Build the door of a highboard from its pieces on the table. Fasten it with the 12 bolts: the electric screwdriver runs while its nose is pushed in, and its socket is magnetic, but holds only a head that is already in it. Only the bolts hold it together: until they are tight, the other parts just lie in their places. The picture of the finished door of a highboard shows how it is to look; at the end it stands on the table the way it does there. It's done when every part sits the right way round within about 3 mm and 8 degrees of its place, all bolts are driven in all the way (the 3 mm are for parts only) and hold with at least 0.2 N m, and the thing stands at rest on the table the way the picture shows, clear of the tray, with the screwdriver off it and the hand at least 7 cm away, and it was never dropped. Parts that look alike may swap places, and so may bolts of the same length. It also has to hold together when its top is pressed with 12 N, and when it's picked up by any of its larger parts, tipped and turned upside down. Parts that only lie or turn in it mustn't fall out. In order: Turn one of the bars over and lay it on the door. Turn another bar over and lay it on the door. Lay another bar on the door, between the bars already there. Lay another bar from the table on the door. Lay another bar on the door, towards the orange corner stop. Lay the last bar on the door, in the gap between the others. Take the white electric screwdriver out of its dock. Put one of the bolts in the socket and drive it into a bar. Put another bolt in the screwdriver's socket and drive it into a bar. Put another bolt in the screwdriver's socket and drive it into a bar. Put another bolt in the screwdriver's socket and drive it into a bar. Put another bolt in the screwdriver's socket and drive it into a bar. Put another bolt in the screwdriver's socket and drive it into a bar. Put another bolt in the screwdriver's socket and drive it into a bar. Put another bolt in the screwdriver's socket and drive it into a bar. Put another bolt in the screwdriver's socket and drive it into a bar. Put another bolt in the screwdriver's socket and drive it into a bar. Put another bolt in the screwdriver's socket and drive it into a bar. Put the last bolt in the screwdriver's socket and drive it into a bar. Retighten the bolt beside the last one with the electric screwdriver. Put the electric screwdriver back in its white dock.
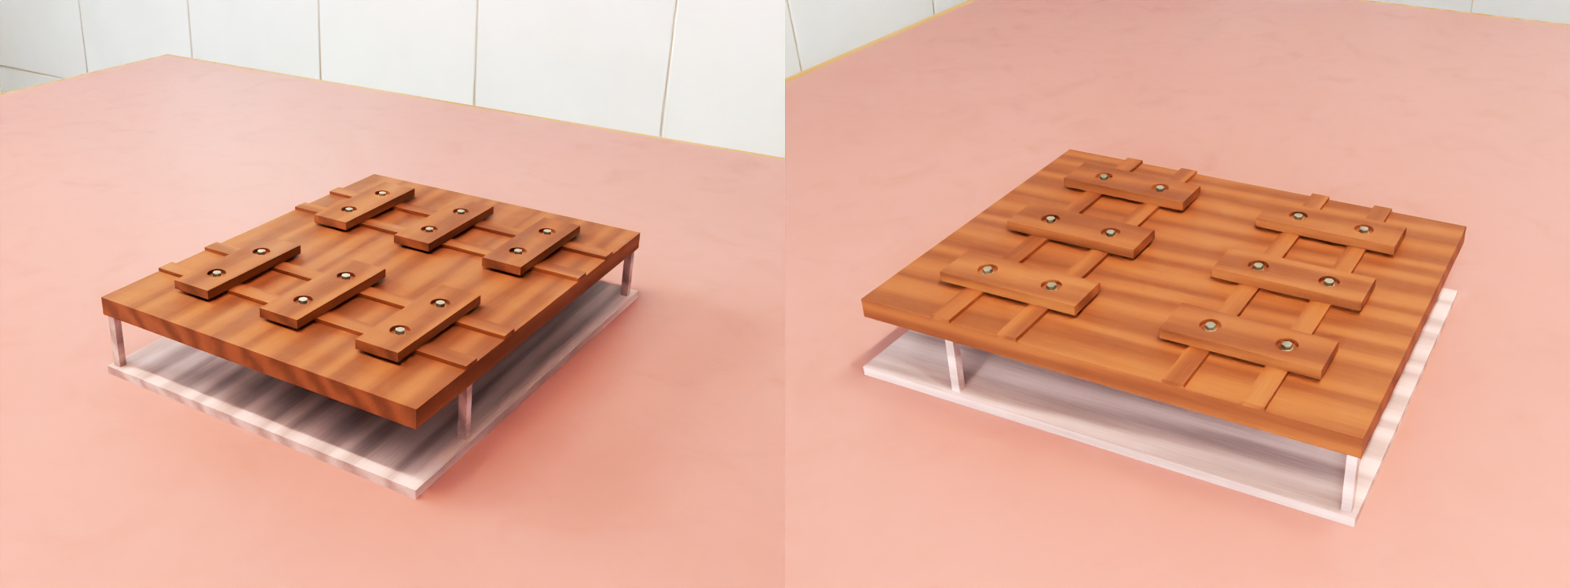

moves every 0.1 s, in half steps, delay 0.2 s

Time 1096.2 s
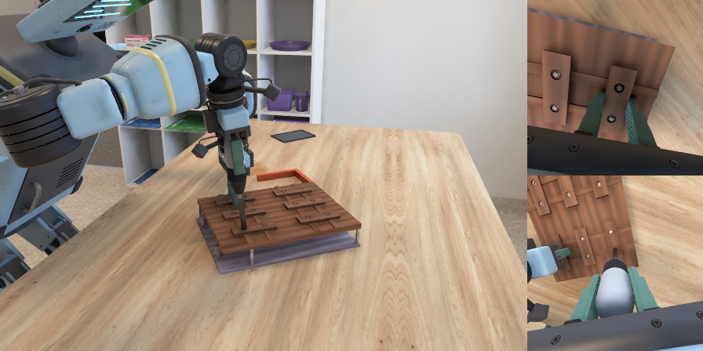C522 R485579455509599513532509406036e420542403 L481617496500600498468502595029e471552573

hold
hold
hold
hold
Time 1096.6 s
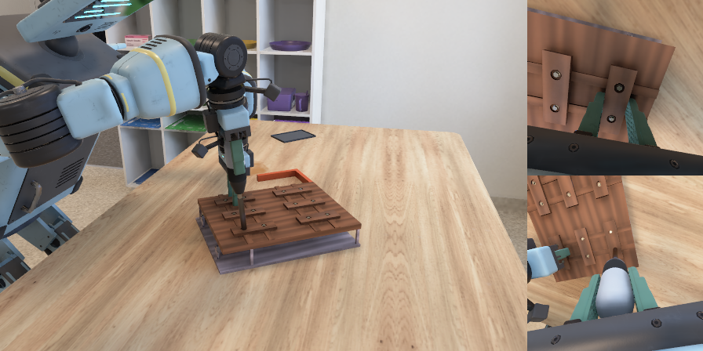C522 R485579455509599513532509406036e420542403 L481617496500600498468502595029e471552573

hold
hold
hold
hold
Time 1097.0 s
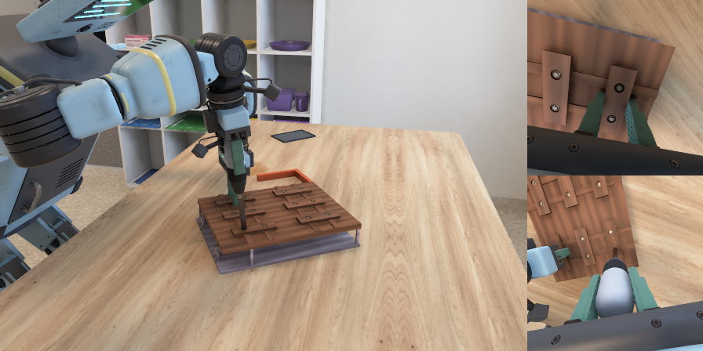C522 R485579455509599513532509406036e420543403 L481617496500600498468502595029e471552573

hold
hold
hold
hold
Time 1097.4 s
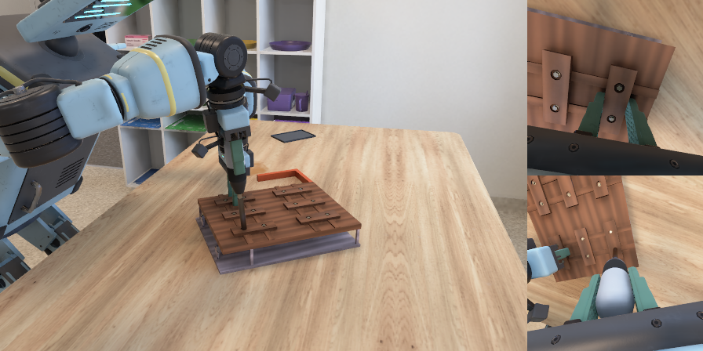C522 R485579455509599513532509406036e420543403 L481617496500600498468502595029e471552573

hold
hold
hold
hold
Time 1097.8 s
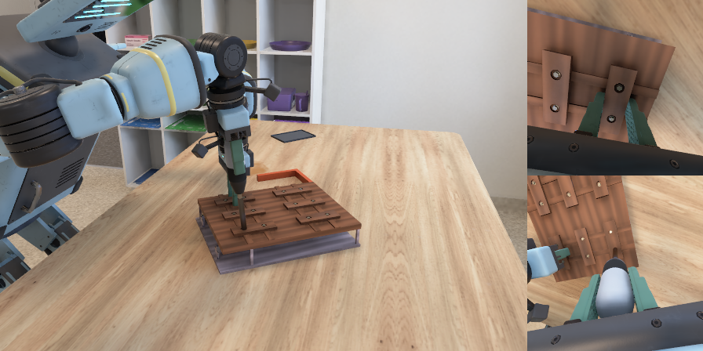C522 R485579455509599513532509406036e420542403 L481617496500600498468502595029e471552573

hold
hold
hold
hold
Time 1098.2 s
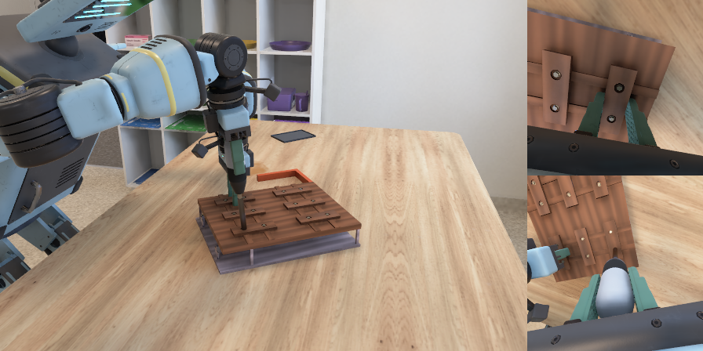C522 R485579454509599513532509406036e420543403 L481617496500600498468502595029e471552573

hold
hold
hold
hold
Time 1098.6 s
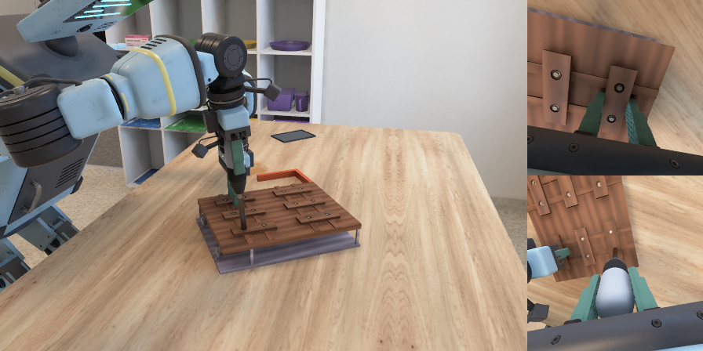C522 R485579455509599513532509406036e420543403 L481617496500600498468502595029e471552573

hold
R500502500500500500540
hold
hold
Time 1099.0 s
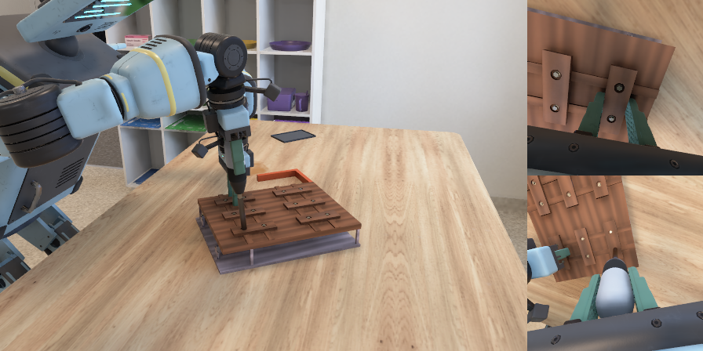C522 R485579455509599513532509406036e420543403 L481617496500600498468502595029e471552573

hold
hold
hold
hold
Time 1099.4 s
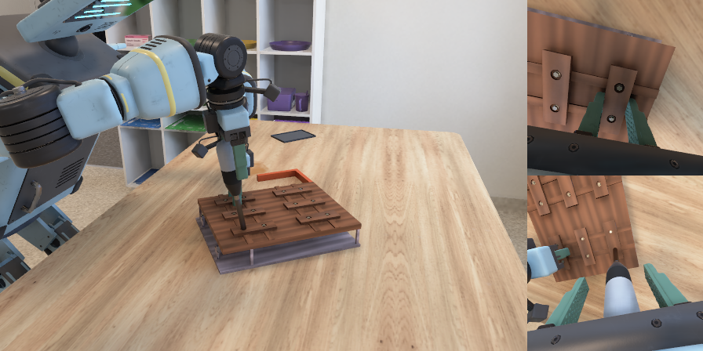C522 R485579455509599513532509406076e420543403 L481617496500600498468502595029e471552573

hold
hold
hold
hold
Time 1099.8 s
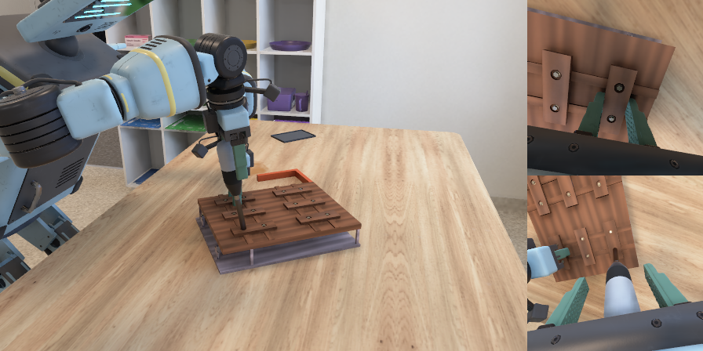C522 R485579455509599513532509406076e420543403 L481617496500600498468502595029e471552573

hold
hold
hold
hold
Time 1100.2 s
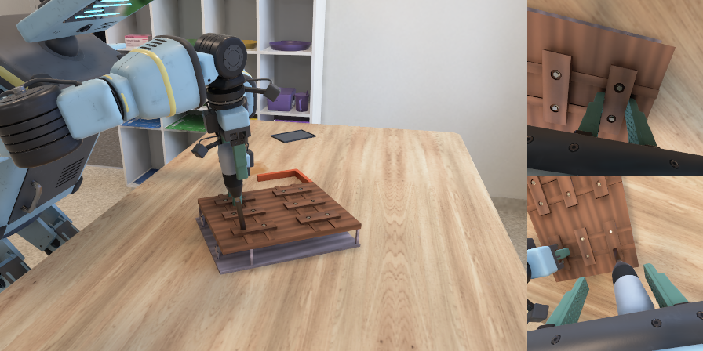C522 R485579455509599513532509406076e420543403 L481617496500600498468502595029e471552573

hold
hold
hold
hold
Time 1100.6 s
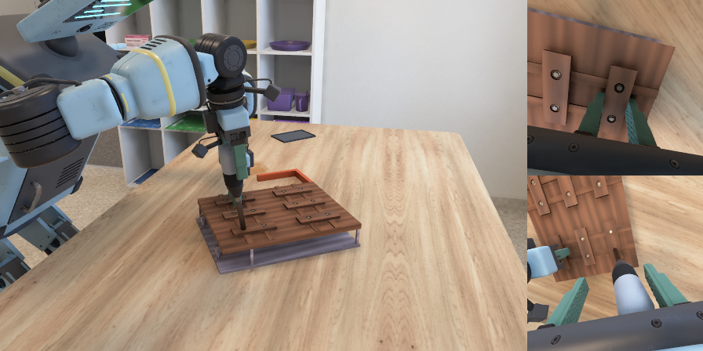C522 R485579455509599513532509406076e420543403 L481617496500600498468502595029e471552573

hold
hold
hold
hold
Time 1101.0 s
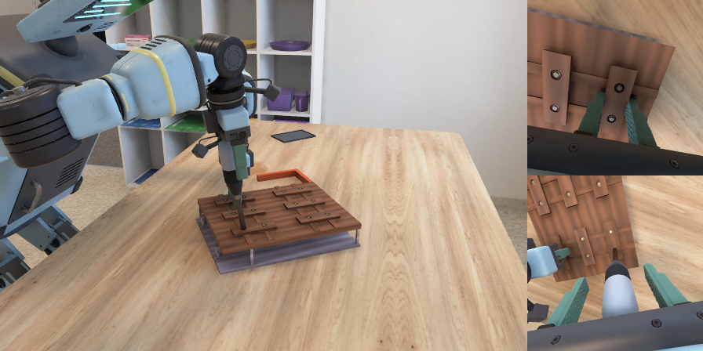C522 R485579455509599513532509406076e420543403 L481617496500600498468502595029e471552573

hold
hold
hold
hold
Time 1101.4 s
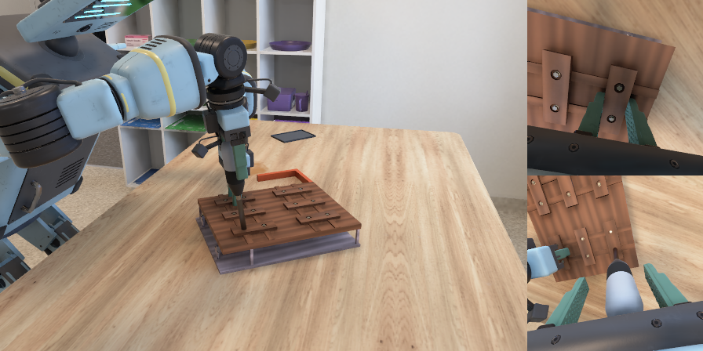C522 R485579455509599513532509406076e420543403 L481617496500600498468502595029e471552573

hold
hold
hold
hold
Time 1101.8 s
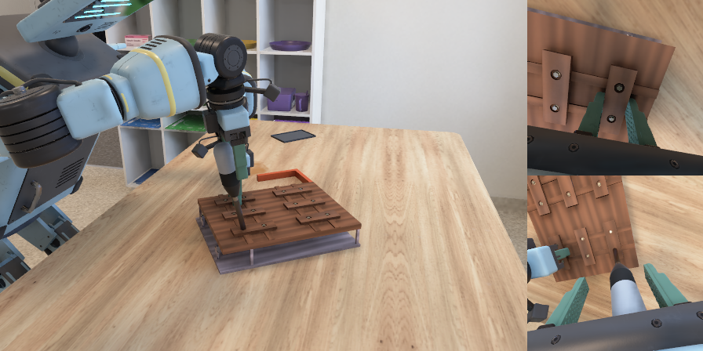C522 R485579455509599513532509406076e420543403 L481617496500600498468502595029e471552573

hold
hold
hold
hold
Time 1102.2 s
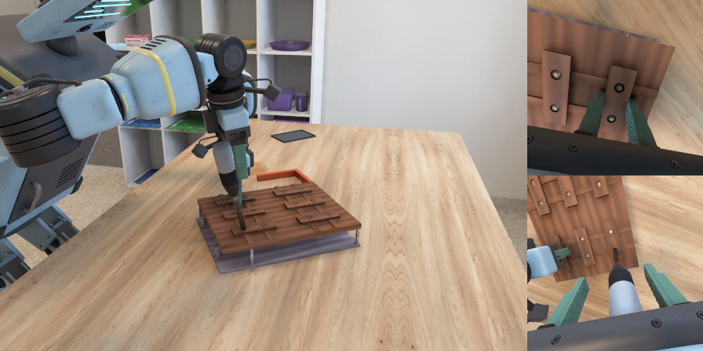C522 R485579455509599513532509406076e420543403 L481617496500600498468502595029e471552573

hold
hold
hold
hold
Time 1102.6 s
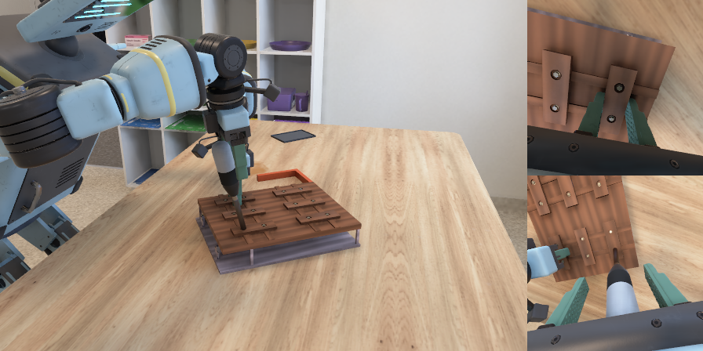C522 R485579455509599513532509406076e420543403 L481617496500600498468502595029e471552573

hold
hold
hold
hold
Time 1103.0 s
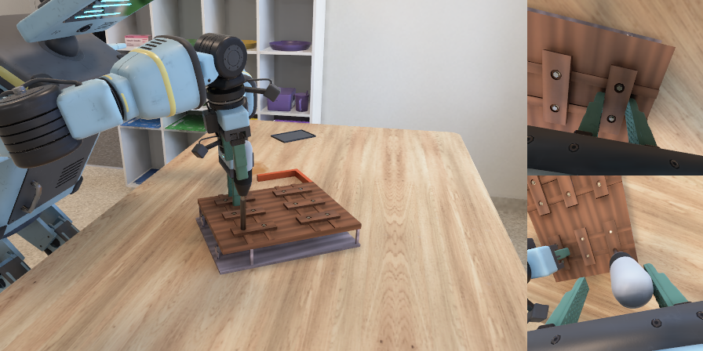C522 R485579455509599513532509406076e420543403 L481617496500600498468502595029e471552573

hold
hold
hold
hold
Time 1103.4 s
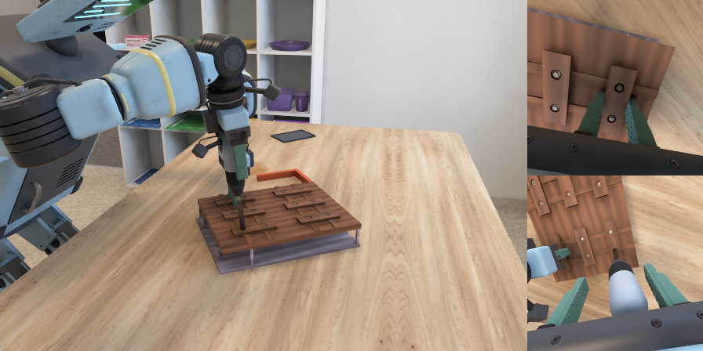C522 R485579455509599513532509406076e420543403 L481617496500600498468502595029e471552573

hold
hold
hold
hold
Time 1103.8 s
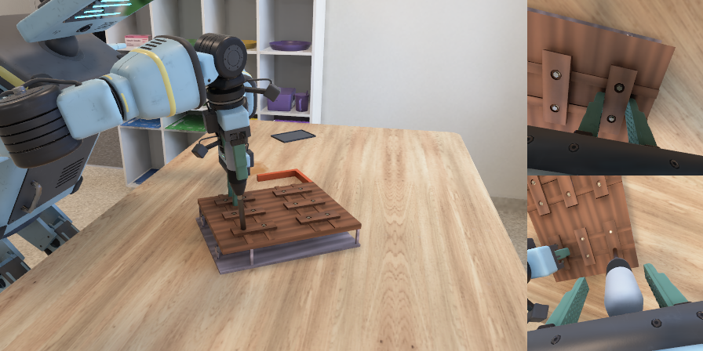C522 R485579455509599513532509406076e420543403 L481617496500600498468502595029e471552573

hold
hold
hold
hold
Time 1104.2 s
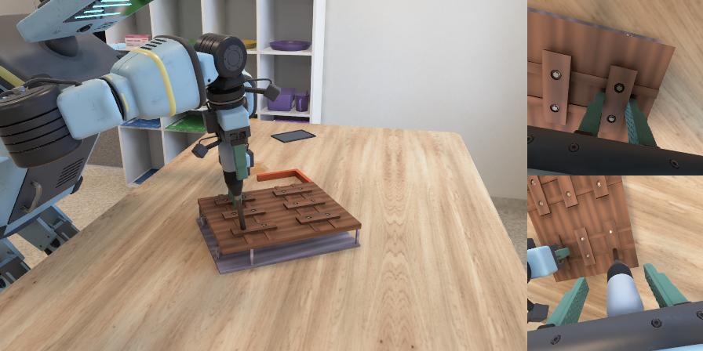C522 R485579455509599513532509406076e420543403 L481617496500600498468502595029e471552573

hold
hold
hold
hold
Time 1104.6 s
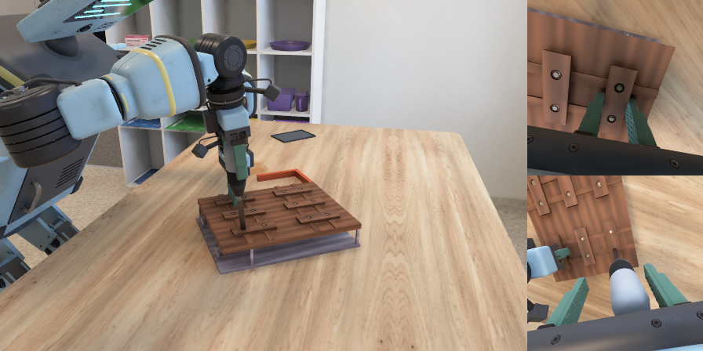C522 R485579455509599513532509406076e420543403 L481617496500600498468502595029e471552573

hold
hold
hold
hold
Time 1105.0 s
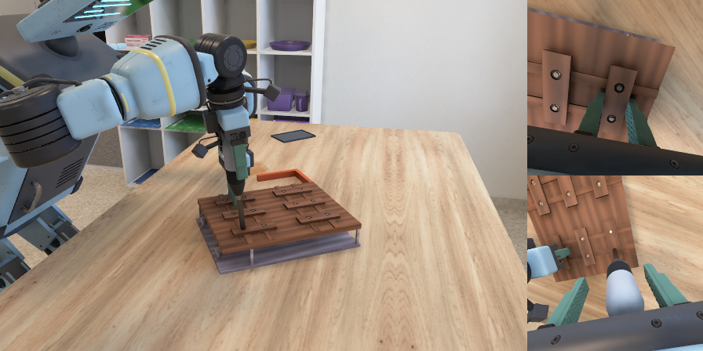C522 R485579455509599513532509406076e420543403 L481617496500600498468502595029e471552573

hold
hold
hold
hold
